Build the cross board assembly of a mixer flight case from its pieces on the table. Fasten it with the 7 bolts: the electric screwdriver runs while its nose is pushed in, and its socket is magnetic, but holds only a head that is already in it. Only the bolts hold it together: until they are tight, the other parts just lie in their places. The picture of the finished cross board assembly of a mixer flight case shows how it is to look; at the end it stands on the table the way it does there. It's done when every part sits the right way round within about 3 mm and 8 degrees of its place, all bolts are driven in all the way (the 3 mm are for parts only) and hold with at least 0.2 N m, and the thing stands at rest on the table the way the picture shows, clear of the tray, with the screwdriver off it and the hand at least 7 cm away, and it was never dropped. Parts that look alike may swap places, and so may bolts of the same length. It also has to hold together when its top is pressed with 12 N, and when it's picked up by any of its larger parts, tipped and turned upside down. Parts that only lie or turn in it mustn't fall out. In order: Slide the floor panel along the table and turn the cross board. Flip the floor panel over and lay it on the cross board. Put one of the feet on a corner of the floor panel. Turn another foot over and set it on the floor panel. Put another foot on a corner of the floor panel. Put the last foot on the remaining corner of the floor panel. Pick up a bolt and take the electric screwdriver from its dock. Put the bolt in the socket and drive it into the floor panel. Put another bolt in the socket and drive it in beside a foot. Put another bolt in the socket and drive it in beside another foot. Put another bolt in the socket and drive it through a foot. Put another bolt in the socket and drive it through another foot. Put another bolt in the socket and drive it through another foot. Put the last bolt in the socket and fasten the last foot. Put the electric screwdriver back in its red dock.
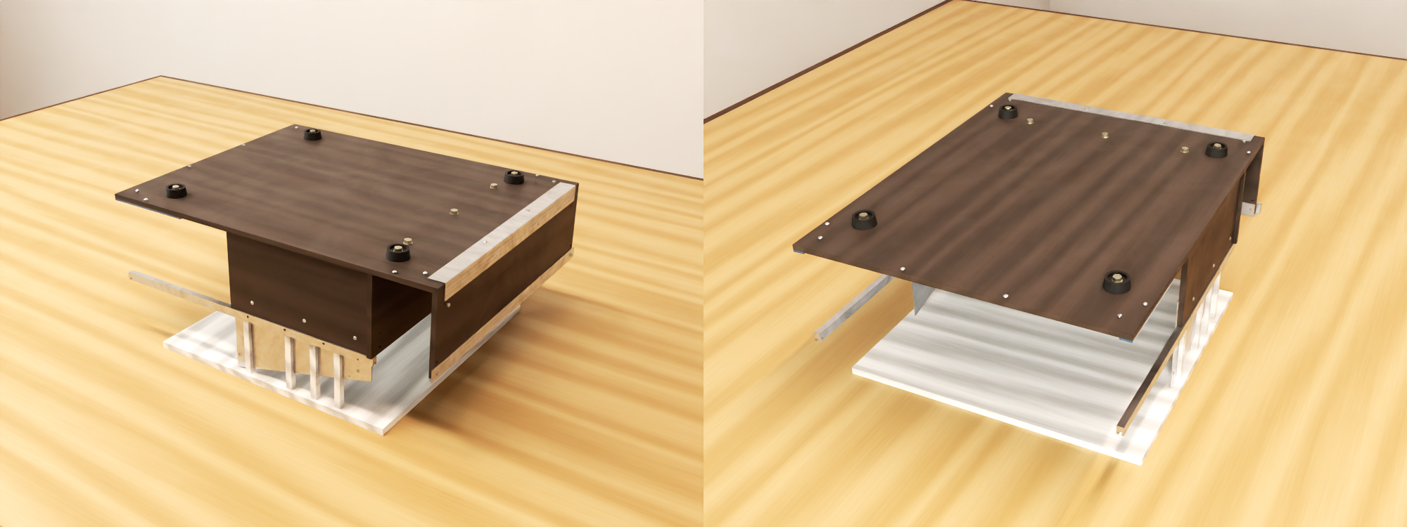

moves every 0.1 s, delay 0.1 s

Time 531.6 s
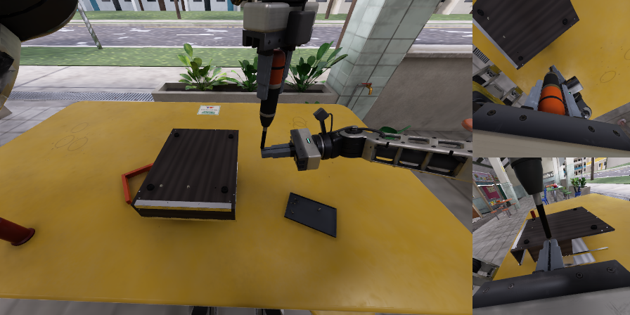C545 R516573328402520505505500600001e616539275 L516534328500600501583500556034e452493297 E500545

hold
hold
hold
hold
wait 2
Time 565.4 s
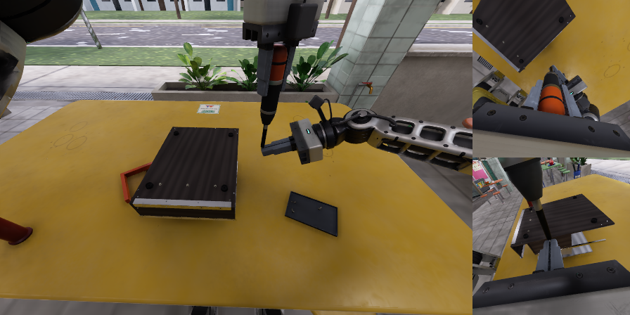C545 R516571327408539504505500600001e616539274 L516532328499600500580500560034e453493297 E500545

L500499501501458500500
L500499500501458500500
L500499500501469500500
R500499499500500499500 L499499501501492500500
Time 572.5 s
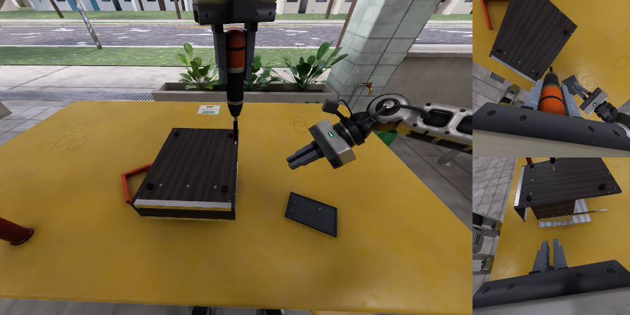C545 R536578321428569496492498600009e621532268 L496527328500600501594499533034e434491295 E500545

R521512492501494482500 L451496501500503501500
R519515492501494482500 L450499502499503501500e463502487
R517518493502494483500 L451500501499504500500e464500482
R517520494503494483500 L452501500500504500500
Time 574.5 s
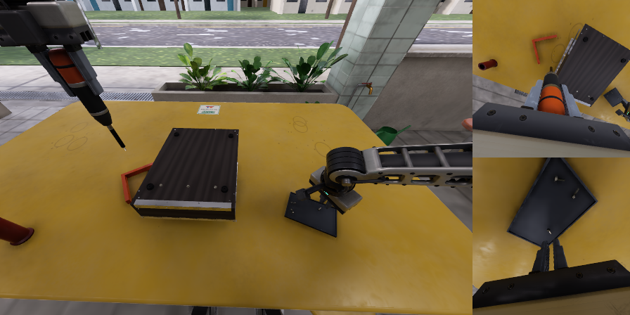C545 R568612311527595514454500589009e615531277 L424533329500600501599500516034e386504272 E500545

hold
hold
hold
hold
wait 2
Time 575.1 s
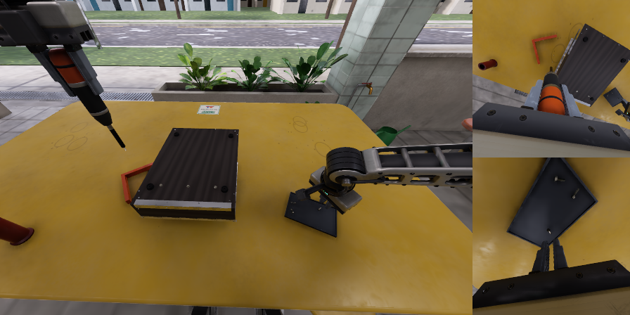C545 R568612311527595514454500589009e615532277 L424533329500600501599500516034e386504272 E500545

hold
hold
hold
hold
hold
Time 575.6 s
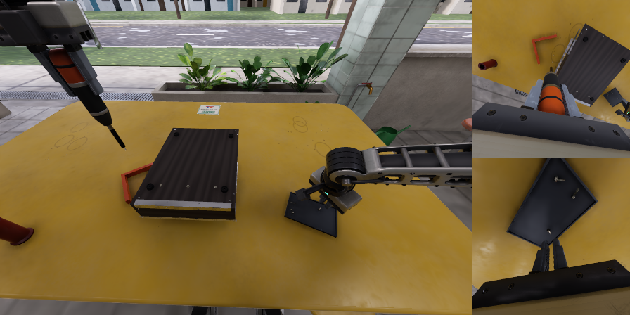C545 R568612311527595514454500589009e615531277 L424533329500600501599500516034e386504272 E500545

hold
hold
hold
hold
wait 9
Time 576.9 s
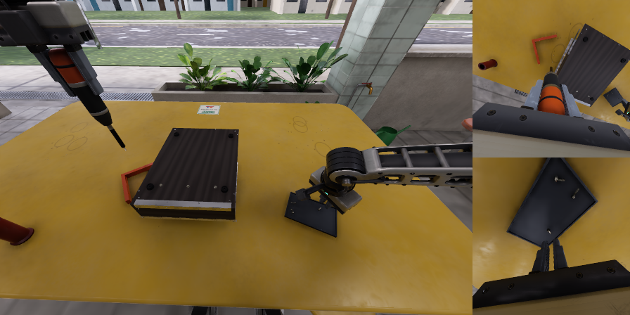C545 R568612311527595514454500589009e615531277 L424533329500600501599500516034e386504272 E500545

hold
hold
hold
hold
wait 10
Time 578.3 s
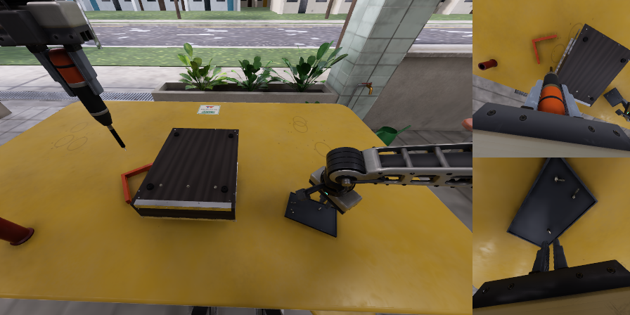C545 R568612311527595514454500589009e615531277 L424533329500600501599500516034e386504272 E500545

hold
hold
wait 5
R500500500500499499500 L501498499
R501501500500497499500 L506496495e501494498
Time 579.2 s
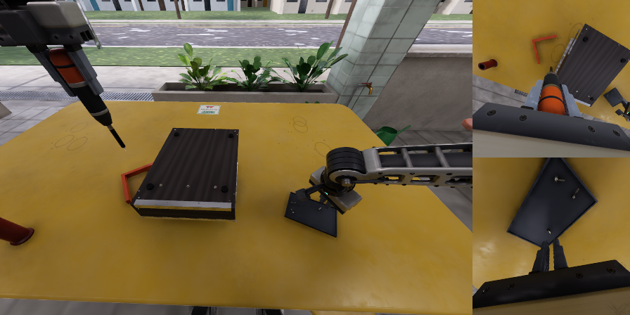C545 R568612311527595514454500589009e615531277 L424533329500600501599500516034e386504272 E500545

R501503500500495500500 L511494490e502490495
R501505500500493500500 L518493483e501488493
R500506500500491500500 L524494477
R499506500500490500500 L528502471
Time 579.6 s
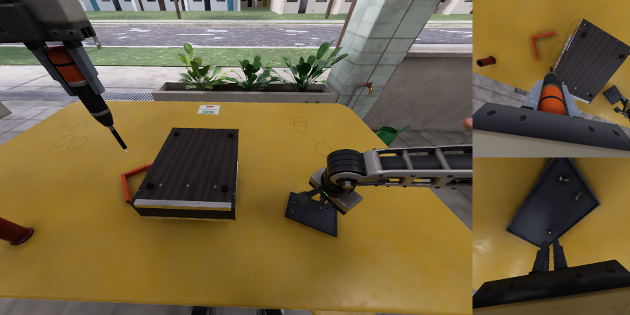C545 R569613312526595516448500586009e615532277 L429532325500600501599500516034e387501271 E500545

R500507500500491500500 L530512469
R500507501500494500500 L526517473e498500497
R500507501500496500500 L519519480
R499508501 L511517489
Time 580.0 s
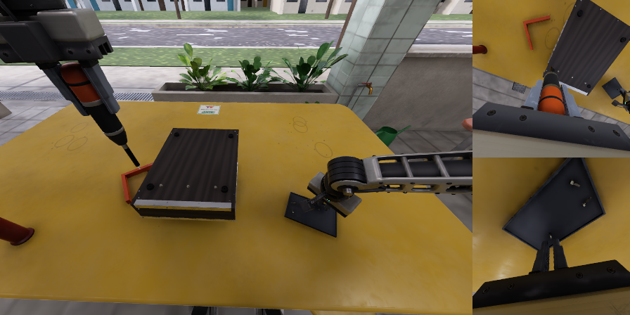C545 R568616312524595519438500578009e615533276 L441536313500600501599500516034e386500269 E500545

R499508500 L504514495
R500505500 L501507499
L500502500
hold
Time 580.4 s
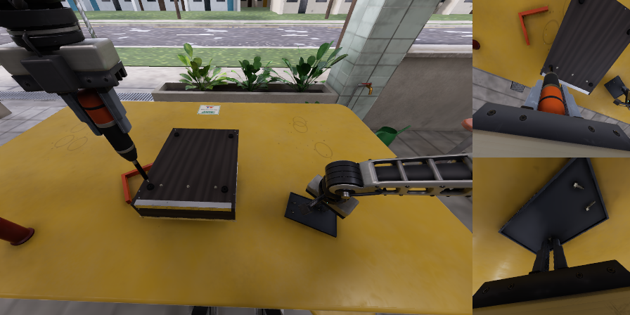C545 R568618312524595520436500577009e615534277 L444542309500600501599500516034e385502269 E500545

R500503500500500500491
hold
hold
hold
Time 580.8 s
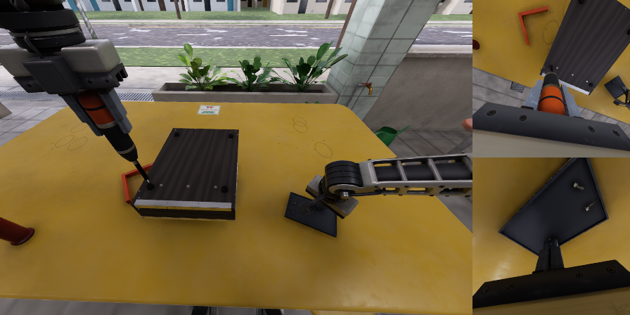C545 R568618312524595520436500577002e615534277 L444542309500600501599500516034e385502269 E500545

hold
hold
hold
hold
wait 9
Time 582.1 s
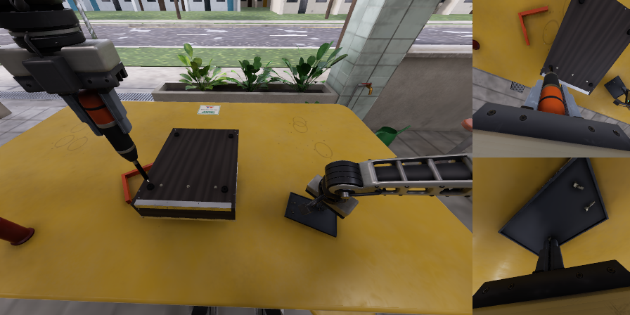C545 R568618312524595520436500577002e615534277 L444542309500600501599500516034e385502269 E500545

hold
hold
hold
hold
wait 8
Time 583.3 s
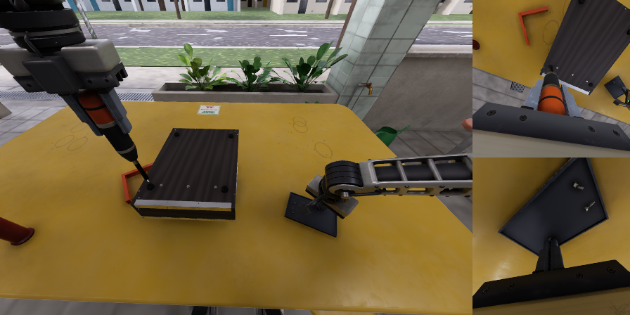C545 R568618312524595520436500577002e615534277 L444542309500600501599500516034e385502269 E500545

hold
hold
hold
hold
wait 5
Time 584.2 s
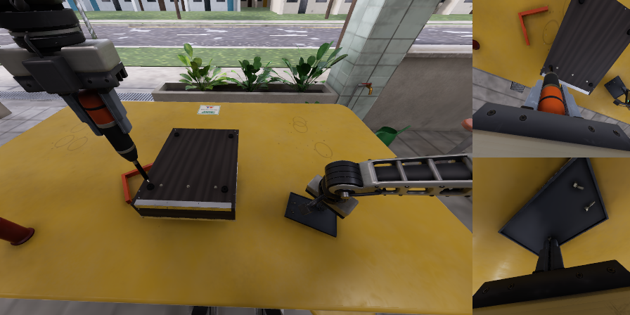C545 R568618312524595520436500577002e615534277 L444542309500600501599500516034e385502269 E500545

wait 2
L500502499
L500504498
L500504498
L501504498
L501503498
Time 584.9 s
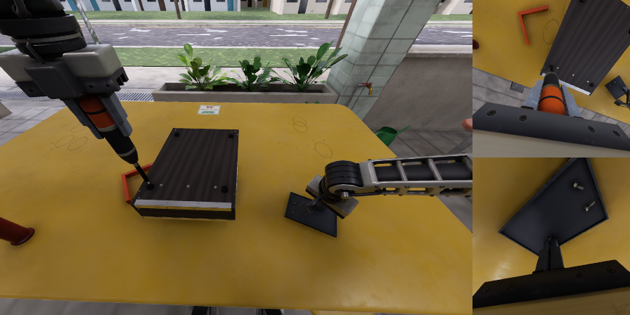C545 R568618312524595520436500577002e615534277 L444544309500600501599499516034e385503269 E500545

L500503499
L500502499
L500501500
L500500500
